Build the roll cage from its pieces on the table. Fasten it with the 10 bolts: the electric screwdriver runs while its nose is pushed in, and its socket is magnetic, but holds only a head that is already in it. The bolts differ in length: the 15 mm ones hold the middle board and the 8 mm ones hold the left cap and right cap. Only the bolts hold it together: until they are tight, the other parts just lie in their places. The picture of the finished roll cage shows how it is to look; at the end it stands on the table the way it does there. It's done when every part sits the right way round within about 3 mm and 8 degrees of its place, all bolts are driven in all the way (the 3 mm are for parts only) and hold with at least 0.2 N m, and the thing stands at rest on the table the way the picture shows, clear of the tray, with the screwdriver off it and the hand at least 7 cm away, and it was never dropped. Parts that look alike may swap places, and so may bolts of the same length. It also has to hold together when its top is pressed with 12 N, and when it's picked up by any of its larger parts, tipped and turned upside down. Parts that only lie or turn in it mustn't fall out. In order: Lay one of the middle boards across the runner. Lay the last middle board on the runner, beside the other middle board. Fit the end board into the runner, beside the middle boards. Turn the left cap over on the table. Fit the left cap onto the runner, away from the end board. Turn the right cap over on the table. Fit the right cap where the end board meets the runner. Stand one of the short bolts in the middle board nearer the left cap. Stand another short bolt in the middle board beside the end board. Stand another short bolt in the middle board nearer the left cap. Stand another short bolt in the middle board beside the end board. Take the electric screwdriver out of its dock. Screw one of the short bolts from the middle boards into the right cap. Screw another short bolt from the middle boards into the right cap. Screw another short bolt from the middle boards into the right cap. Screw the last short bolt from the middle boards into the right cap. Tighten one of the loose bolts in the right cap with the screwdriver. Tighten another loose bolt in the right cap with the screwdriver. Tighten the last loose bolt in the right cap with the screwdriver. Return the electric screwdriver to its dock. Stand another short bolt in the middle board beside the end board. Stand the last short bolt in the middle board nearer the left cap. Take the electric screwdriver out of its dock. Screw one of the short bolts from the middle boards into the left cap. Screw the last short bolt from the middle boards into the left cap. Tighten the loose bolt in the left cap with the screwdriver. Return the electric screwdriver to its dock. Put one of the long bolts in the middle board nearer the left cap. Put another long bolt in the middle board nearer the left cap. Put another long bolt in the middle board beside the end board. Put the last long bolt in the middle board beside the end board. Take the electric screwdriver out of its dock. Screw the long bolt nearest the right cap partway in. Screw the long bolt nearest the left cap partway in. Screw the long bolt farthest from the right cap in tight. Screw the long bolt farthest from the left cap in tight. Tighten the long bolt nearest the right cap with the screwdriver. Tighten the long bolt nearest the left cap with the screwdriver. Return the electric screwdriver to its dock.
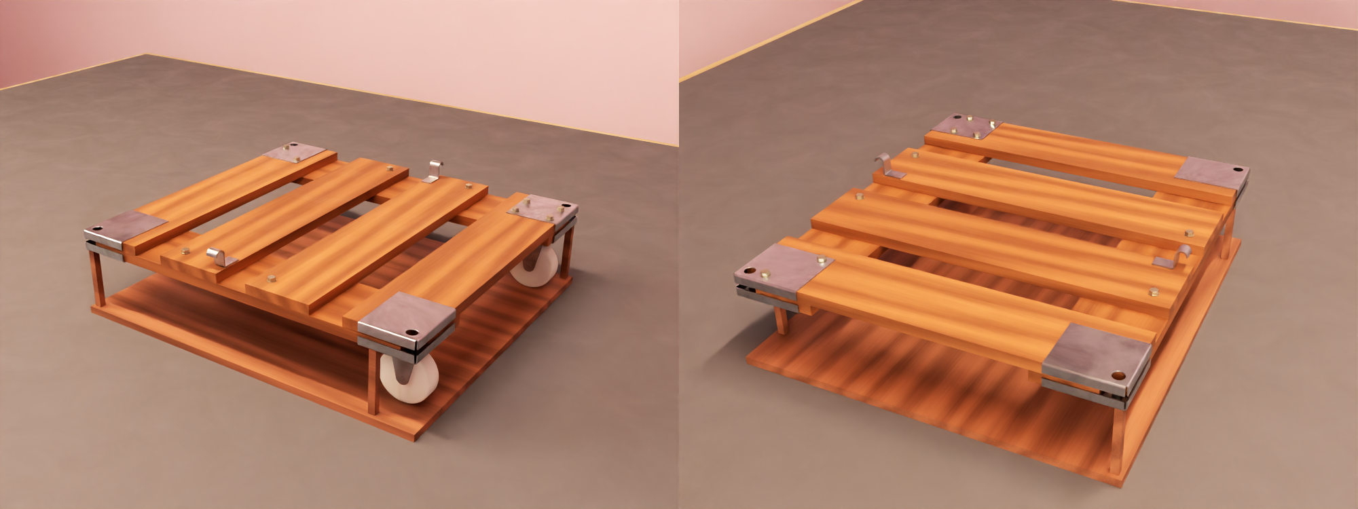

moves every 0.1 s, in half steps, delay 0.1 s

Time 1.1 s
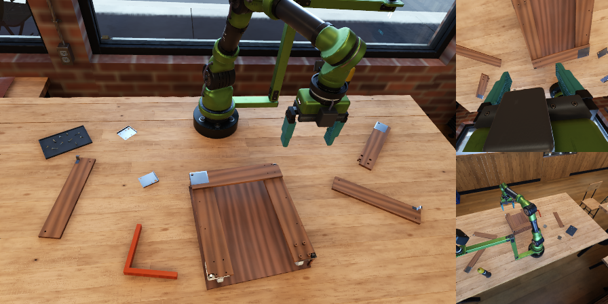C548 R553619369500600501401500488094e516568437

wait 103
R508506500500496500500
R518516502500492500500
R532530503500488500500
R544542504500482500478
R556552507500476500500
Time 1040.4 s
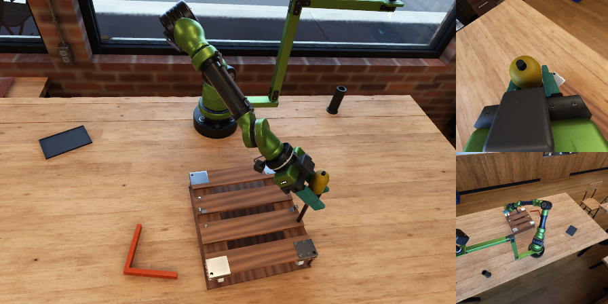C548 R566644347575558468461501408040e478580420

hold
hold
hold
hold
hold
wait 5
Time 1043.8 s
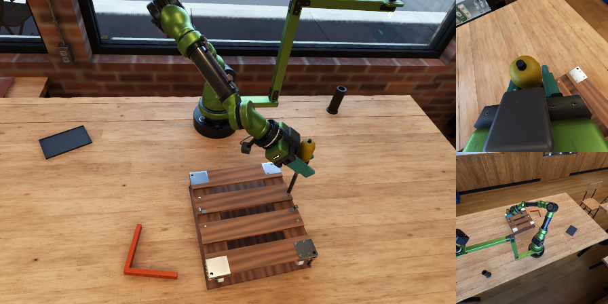C548 R562640369581558489486501401040e469578430

hold
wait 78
R500502500
R502506498
R504510499
R502508498
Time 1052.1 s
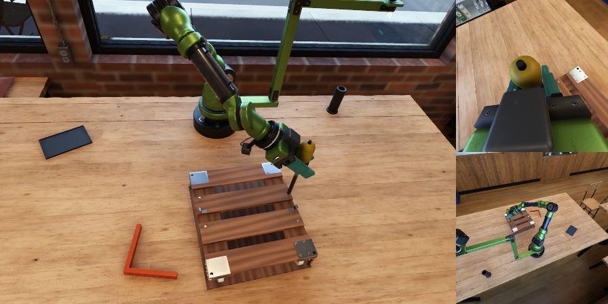C548 R562641368581558489486501401040e469578430

R502506500
R500506500
R500506500
R498506500500500502500
R498508500
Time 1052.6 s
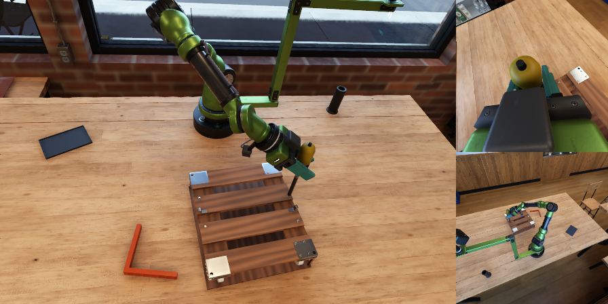C548 R563643368581557489486501401040e469579428

R498510500
hold
R499508504
hold
R499506504
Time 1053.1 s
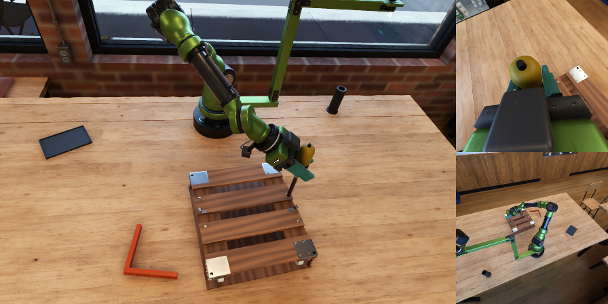C548 R562644368580558488486499401040e469579428

R499506504
hold
hold
R500506500
hold
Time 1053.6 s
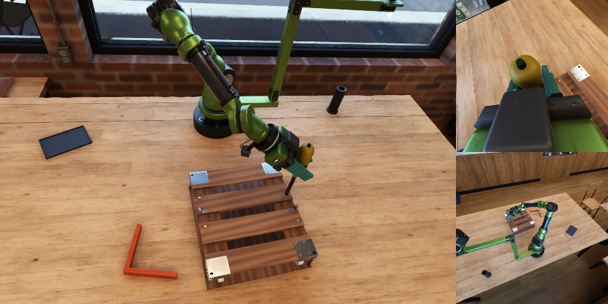C548 R562644369581558489486502401040e469579428

hold
hold
hold
hold
hold
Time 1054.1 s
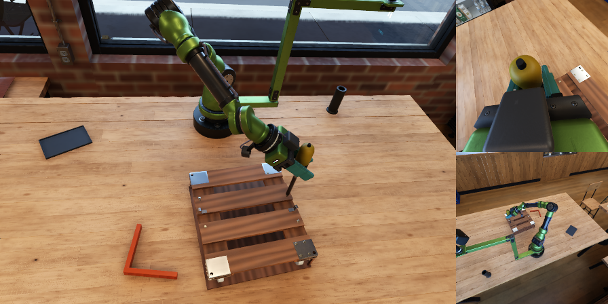C548 R562644369581557489486502401040e468579428

hold
hold
hold
hold
hold
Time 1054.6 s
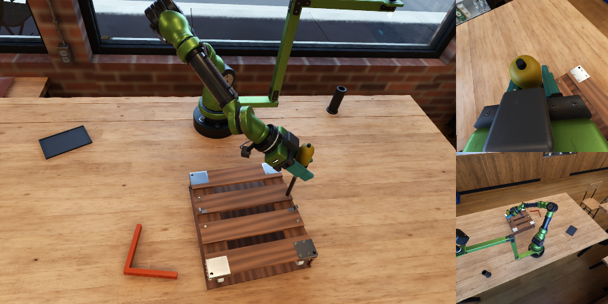C548 R562644369581557489486501401040e468579428

hold
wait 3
R498504500
R496502501
hold
R498506500
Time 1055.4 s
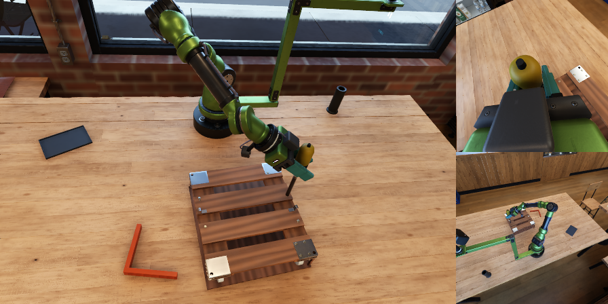C548 R562644369581557489486501401040e468579428

hold
R500506500
R498506502
R496504501
R494504499
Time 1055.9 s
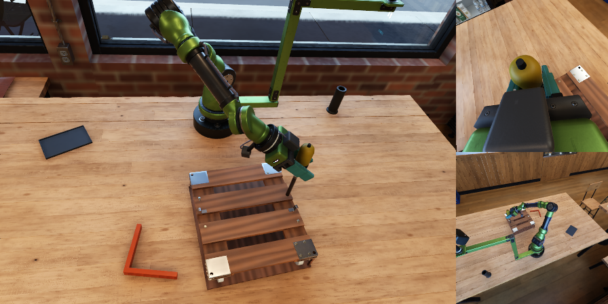C548 R562644369581557489486501401040e468579428

hold
hold
hold
R498506500
hold
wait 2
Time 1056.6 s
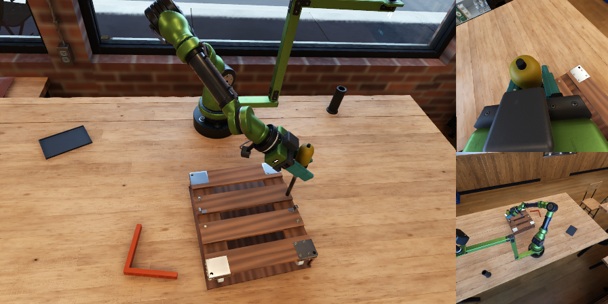C548 R562644368581557489486501401040e468579428

hold
hold
hold
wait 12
R496508499
R496510501
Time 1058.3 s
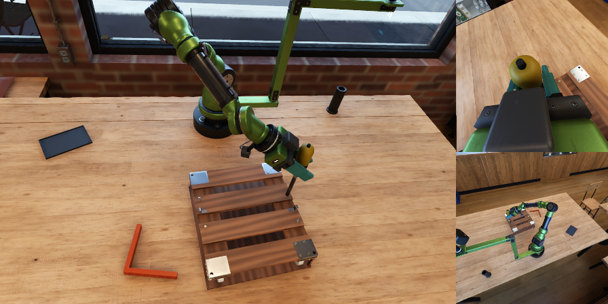C548 R562644368581557489486501401040e468579428

hold
hold
hold
R496508499
hold
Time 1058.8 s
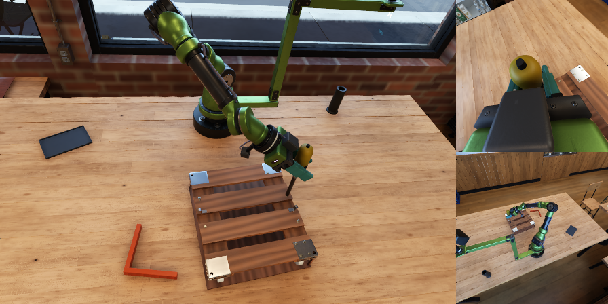C548 R562644369582557489486501401040e467580428

hold
R498508502
hold
hold
hold
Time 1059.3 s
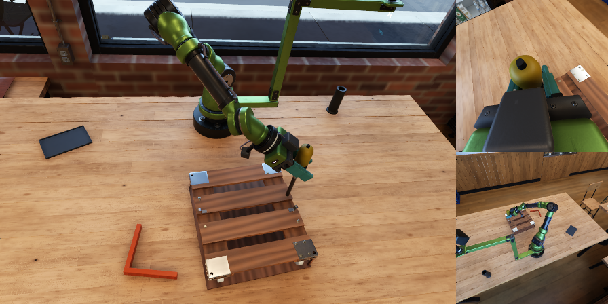C548 R562644369581557489486501401040e467580427

hold
hold
R496502499
R498500500
R498500500
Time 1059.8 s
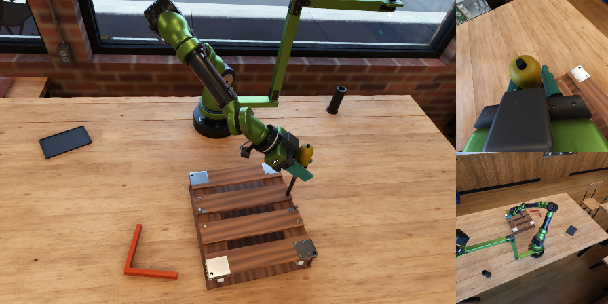C548 R562644369581557489486501401040e468580428

R496500499
R496500499
hold
hold
hold
hold
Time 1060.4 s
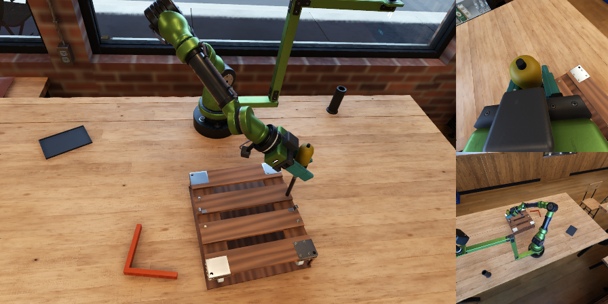C548 R562644369581557489486501401040e468580428

hold
hold
hold
hold
hold
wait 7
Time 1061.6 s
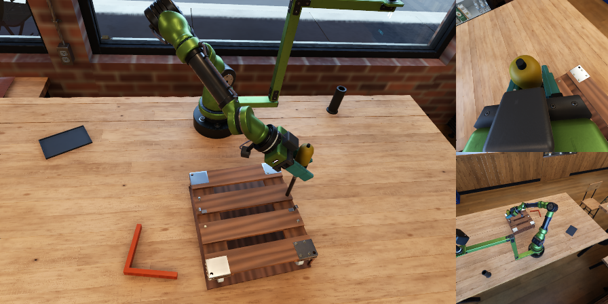C548 R562644369581557489486501401040e468580428

hold
hold
hold
hold
hold
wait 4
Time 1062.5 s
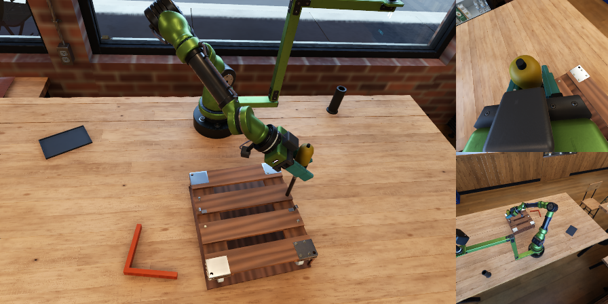C548 R562644368581557489486501401040e468580428

hold
hold
hold
hold
hold
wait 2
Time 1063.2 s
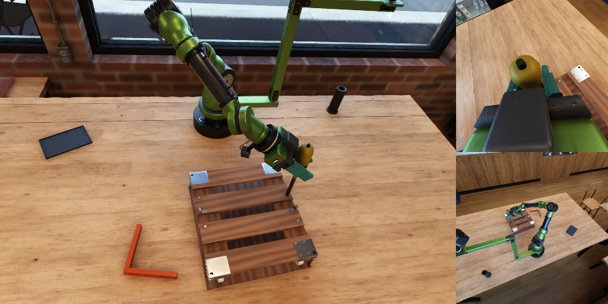C548 R562644368581557489486501401040e468580428

hold
hold
hold
hold
hold
hold
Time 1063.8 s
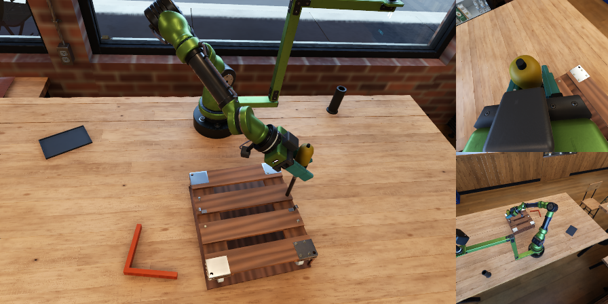C548 R562644368581557489486501401040e468580428

hold
hold
hold
hold
hold
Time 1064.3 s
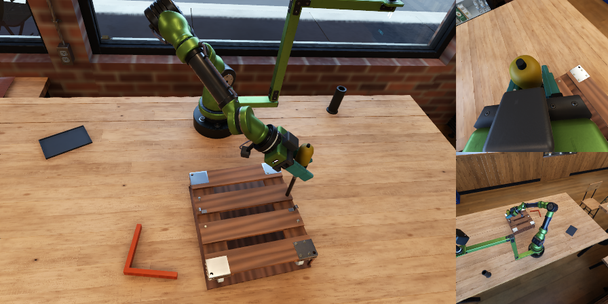C548 R562644368581557489486501401040e468580428

hold
R498498500
R494492499
R487484495500502502500
R470480489e518476529
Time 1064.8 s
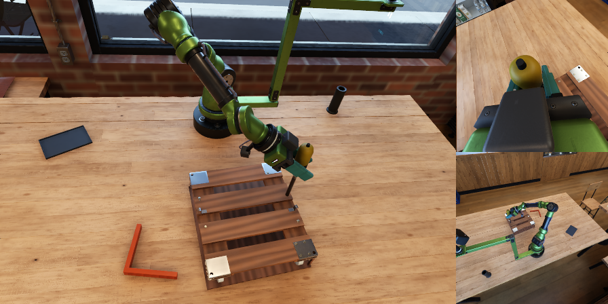C548 R561643368582557489486501401040e468580428

R458482484500504502500e541462538
R442490476500508500500e547462537
R432494474500508500500e540472530
R423496476500510500500e532480522
R421498478500510500500e525484518
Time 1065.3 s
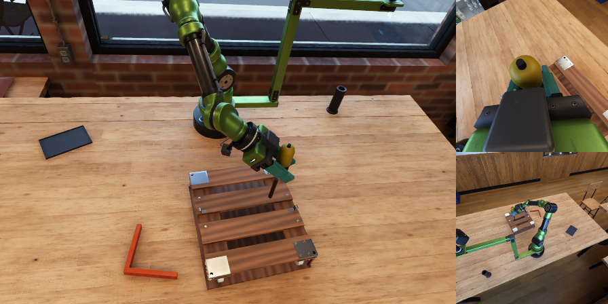C548 R547640363580558484480501402040e476572436

R416498481500510500500e518490512
R415498485500510500500e512492509
R414500489500510500500e508494508
R415500493500510500500e507496506
R416500499500510500500e507496506
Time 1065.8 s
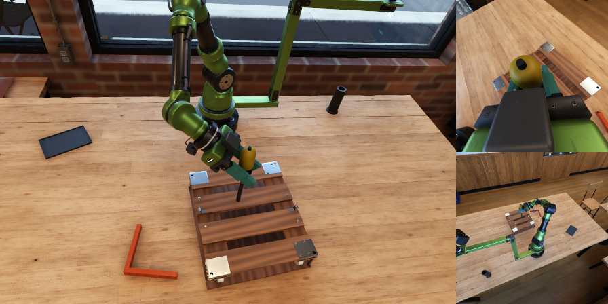C548 R524640358578557476470501405040e481569440

R418498502500510502500e507496504
R423498505502508502500e506498501
R431500507502508500500e504500499
R447502508500506500500
R466502507500504500500e502500498
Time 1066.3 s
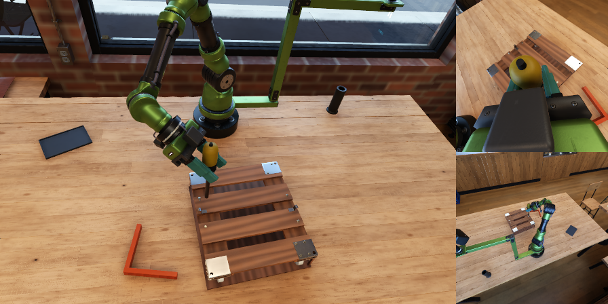C548 R503640359576558470462501407040e482568441

R481502502
R494502501
hold
R500500500500502500500
R500498500
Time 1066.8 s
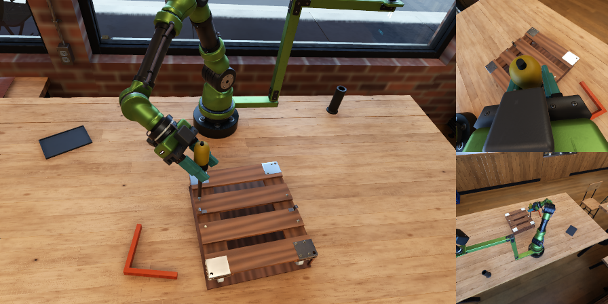C548 R500640360575558469461501408040e482568441

hold
hold
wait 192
R498502502e503500495
R495508503498500498500
R495510503
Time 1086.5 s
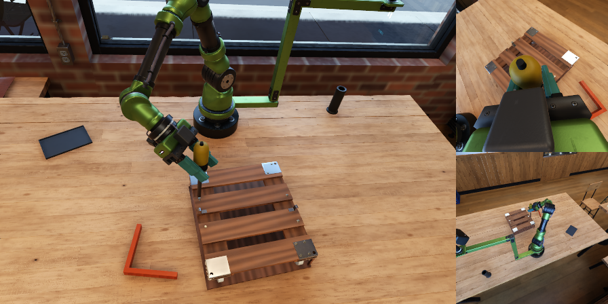C548 R499641360575558468461501408040e483568441

R498508502498500498500e502502490
R500506500
R500504500
R498506500
R500506500
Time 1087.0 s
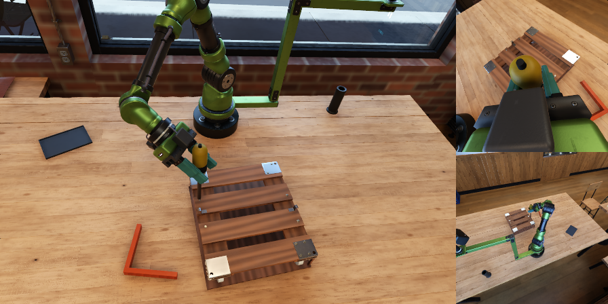C548 R499643361576556468461501408040e482569439

R500506500
R500508500
hold
hold
R502506500
